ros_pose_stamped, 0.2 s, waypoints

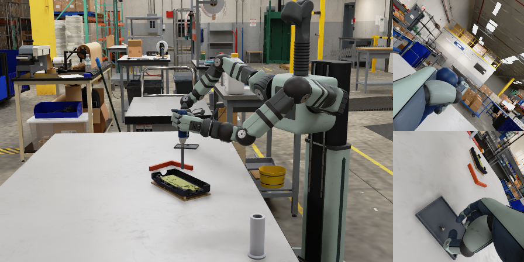R 333 -531 38, 2 3 -100, 54 84 4, 10, tips 14 21 90, 15 51 91, 5 37 59, -9 34 52. L 666 74 291, 33 -93 16, -93 -35 -14, 0, tips 31 -55 85, 17 -29 64, 5 -27 62, -7 -24 58. Base. Camera 1300 1561 589, -43 -88 -22, -90 44 -1
right_pose: {position: {x: 0.3332, y: -0.5308, z: 0.0383}, orientation: {x: 0.283, y: 0.959, z: 0.018, w: 0.007}}
right_gripper: {position: 0.0097}
right_thumb: {thumb_x: 0.0143, thumb_y: 0.0214, thumb_z: 0.0897}
right_index: {index_x: 0.0151, index_y: 0.0506, index_z: 0.0910}
right_middle: {middle_x: 0.0052, middle_y: 0.0368, middle_z: 0.0594}
right_ring: {ring_x: -0.0086, ring_y: 0.0342, ring_z: 0.0522}
left_pose: {position: {x: 0.6659, y: 0.0743, z: 0.2911}, orientation: {x: 0.501, y: -0.410, z: 0.652, w: 0.394}}
left_gripper: {position: 0.0000}
left_thumb: {thumb_x: 0.0307, thumb_y: -0.0546, thumb_z: 0.0855}
left_index: {index_x: 0.0166, index_y: -0.0293, index_z: 0.0639}
left_middle: {middle_x: 0.0047, middle_y: -0.0270, middle_z: 0.0618}
left_ring: {ring_x: -0.0075, ring_y: -0.0236, ring_z: 0.0575}
base: {forward: 0.0000, left: 0.0000, turn_left: 0.000}

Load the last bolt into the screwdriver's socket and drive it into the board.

right_pose: {position: {x: 0.3332, y: -0.5308, z: 0.0343}, orientation: {x: 0.285, y: 0.958, z: 0.017, w: 0.007}}
right_gripper: {position: 0.0091}
right_thumb: {thumb_x: 0.0143, thumb_y: 0.0224, thumb_z: 0.0897}
right_index: {index_x: 0.0150, index_y: 0.0504, index_z: 0.0910}
right_middle: {middle_x: 0.0051, middle_y: 0.0368, middle_z: 0.0593}
right_ring: {ring_x: -0.0086, ring_y: 0.0343, ring_z: 0.0521}
left_pose: {position: {x: 0.6655, y: 0.0739, z: 0.2912}, orientation: {x: 0.502, y: -0.407, z: 0.651, w: 0.398}}
left_thumb: {thumb_x: 0.0284, thumb_y: -0.0630, thumb_z: 0.0799}
left_index: {index_x: 0.0174, index_y: -0.0359, index_z: 0.0427}
left_middle: {middle_x: 0.0052, middle_y: -0.0369, middle_z: 0.0456}
left_ring: {ring_x: -0.0091, ring_y: -0.0374, ring_z: 0.0445}
base: {forward: 0.0000, left: 0.0001, turn_left: 0.000}
